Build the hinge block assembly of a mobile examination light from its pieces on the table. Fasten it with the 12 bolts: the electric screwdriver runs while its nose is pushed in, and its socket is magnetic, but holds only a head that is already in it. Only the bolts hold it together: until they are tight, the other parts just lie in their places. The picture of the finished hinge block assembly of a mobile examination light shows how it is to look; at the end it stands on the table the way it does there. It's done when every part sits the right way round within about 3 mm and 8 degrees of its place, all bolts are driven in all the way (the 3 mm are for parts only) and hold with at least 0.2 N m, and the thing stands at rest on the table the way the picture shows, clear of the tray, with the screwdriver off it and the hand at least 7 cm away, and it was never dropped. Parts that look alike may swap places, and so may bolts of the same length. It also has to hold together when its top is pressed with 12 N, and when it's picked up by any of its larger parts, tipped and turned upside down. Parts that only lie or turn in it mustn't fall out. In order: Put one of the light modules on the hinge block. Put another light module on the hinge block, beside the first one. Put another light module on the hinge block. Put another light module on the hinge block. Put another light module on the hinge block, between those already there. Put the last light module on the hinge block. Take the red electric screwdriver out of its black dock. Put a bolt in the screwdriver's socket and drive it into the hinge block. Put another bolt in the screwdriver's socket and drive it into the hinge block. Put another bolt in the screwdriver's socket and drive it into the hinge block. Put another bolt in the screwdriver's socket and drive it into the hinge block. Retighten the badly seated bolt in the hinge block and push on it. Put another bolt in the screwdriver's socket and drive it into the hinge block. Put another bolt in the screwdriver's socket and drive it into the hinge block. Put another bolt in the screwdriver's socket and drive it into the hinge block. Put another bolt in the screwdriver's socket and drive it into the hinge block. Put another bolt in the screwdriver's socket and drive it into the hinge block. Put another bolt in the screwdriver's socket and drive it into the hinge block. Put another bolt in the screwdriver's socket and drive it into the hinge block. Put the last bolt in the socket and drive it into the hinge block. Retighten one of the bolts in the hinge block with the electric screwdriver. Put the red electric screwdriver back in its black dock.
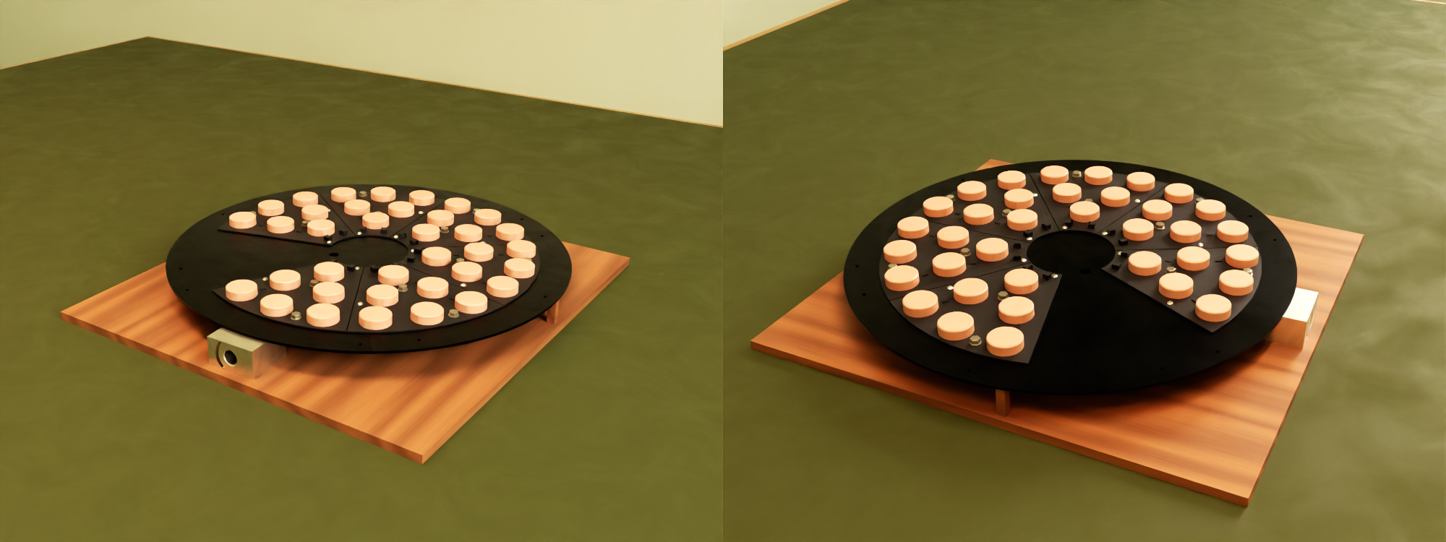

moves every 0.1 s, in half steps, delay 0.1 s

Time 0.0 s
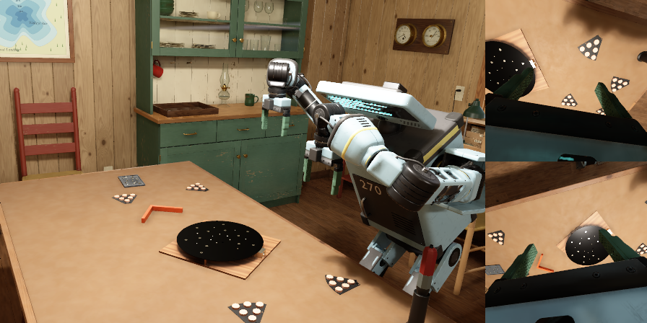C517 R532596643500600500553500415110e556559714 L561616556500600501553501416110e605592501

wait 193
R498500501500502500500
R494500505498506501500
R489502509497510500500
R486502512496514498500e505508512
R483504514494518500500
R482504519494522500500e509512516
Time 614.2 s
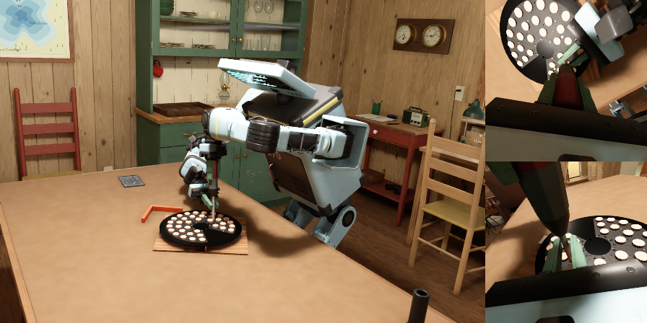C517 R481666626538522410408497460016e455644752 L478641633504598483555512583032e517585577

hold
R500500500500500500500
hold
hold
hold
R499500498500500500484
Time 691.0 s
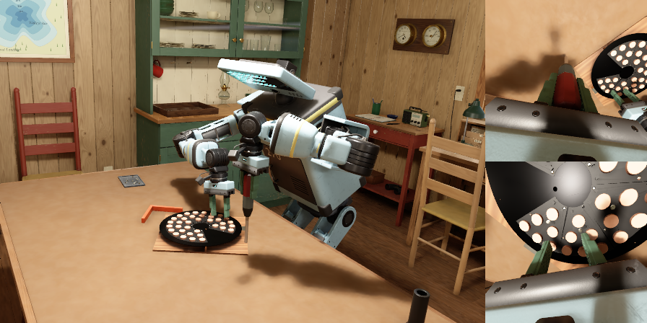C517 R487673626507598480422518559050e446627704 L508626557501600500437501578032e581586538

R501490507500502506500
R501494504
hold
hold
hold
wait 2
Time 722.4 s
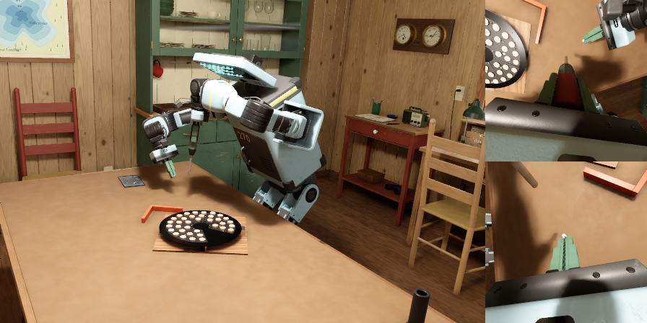C517 R439663695547580462426512434002e414629792 L456617680487599511497488599032e513576618

R554490458467490492500
R534494473476494494500
R518496484487496498500
R508498493494498500500
hold
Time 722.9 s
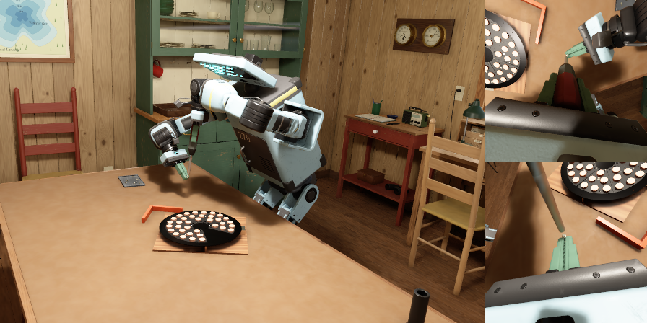C517 R449661686554567450432500427002e417634791 L455617680487599511497488599032e513576618

hold
R498498501
hold
R500500500
L500500500
L500502500
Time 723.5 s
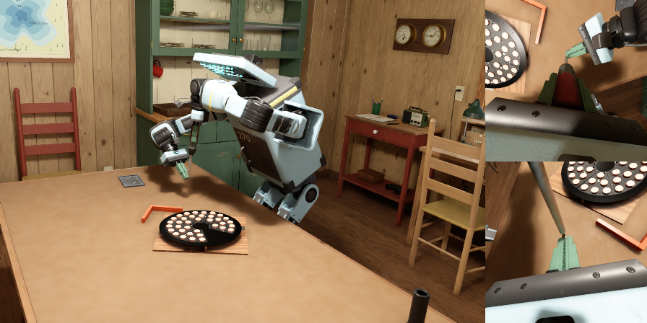C517 R449661686554567449432500427002e417634791 L455617680487599511497488599032e513576618

L500504500
L500504500
L500504500
L501504502
L501504502
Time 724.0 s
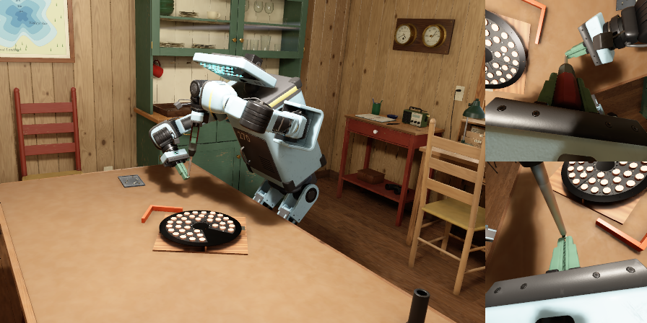C517 R449661686554567449432500427002e417634791 L455618680487599511497488599032e513577618

L500504500
L500496500
R500496500
hold
hold
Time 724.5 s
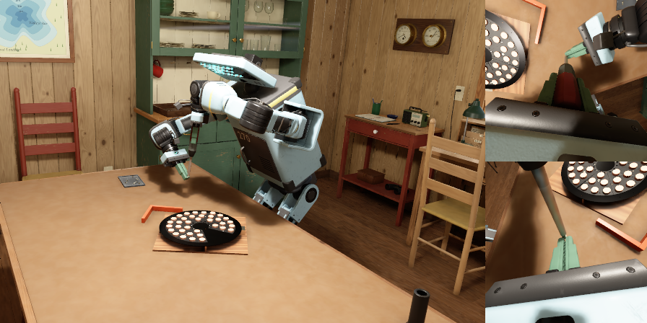C517 R449661686554567449432500427002e417634791 L455618680487599511497488599032e513577618

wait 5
L500500500
L500502500501502502500
L497502500
L497500503500500500500
L495500504
L495500504
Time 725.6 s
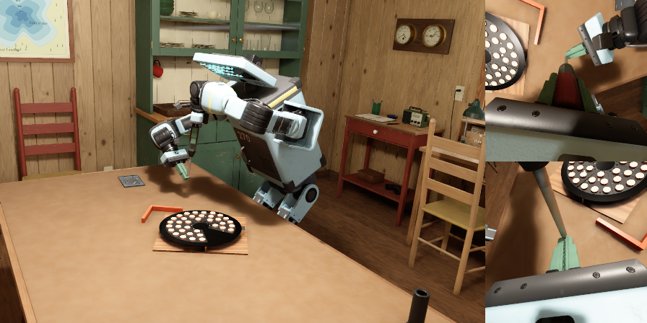C517 R449661686554567449432500427002e417634791 L455618681487598512497488599032e512578618

L497500503498512501500
L497500503497528505500
L498500501495546507500
L498500501494560508500
L501502502492566509500
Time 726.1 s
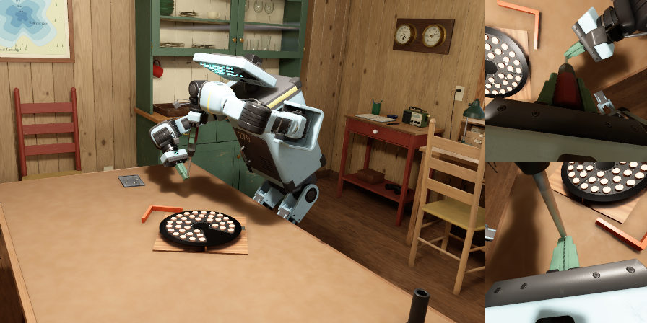C517 R449661687554567449432500427001e417634791 L454618681488599511524492597032e511579618

L501502502492568509500
L500502500492568509500
L500502500492568509500e499508498
L500502500494562508500
L500502500495554507500
